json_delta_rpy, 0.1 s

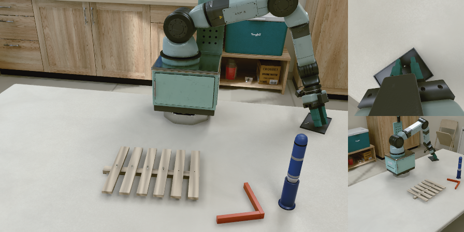R 16 547 25, 38 33 -86, 66 -75 0, 26. Camera 1276 149 682, -87 -14 -47, -16 99 1

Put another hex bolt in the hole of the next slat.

{"arm": {"position": {"x": -0.7, "y": 0.5, "z": 6.5}, "rotation": {"roll": -0.3, "pitch": 0.4, "yaw": -1.5}}}
